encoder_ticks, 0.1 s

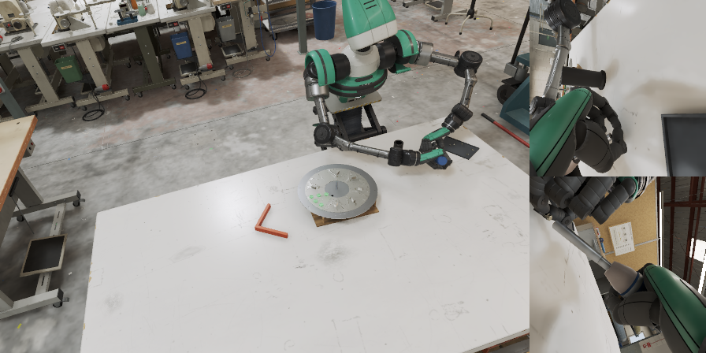R joints 58 11 -42 69 100 -36 -102, 670 104 52, 62 52 -58, -17 82 55, 0, tips 35 64 103, 20 37 69, 5 36 69, -9 32 65, -21 30 62. L joints 83 60 -82 104 114 -48 -102, 529 120 4, 47 -25 -85, 46 89 0, 0, tips 18 -40 106, 19 -52 108, 7 -45 63, -10 -43 56, -22 -42 51. Torso joints 148. Base. Camera 1561 -770 1064, -75 12 -66, 26 96 -13
2704,2169,1571,2838,3180,1634,883,0,35,64,103,20,37,69,5,36,69,-9,32,65,-21,30,62,2989,2728,1111,3227,3350,1505,889,0,18,-40,106,19,-52,108,7,-45,63,-10,-43,56,-22,-42,51,148,0,0,2048

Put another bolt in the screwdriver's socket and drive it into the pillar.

2707,2171,1568,2840,3178,1634,890,0,34,66,102,20,44,57,6,43,58,-10,41,52,-22,39,48,2988,2728,1110,3227,3349,1505,889,0,18,-45,103,20,-46,104,7,-44,63,-10,-43,56,-21,-41,52,149,0,0,2048
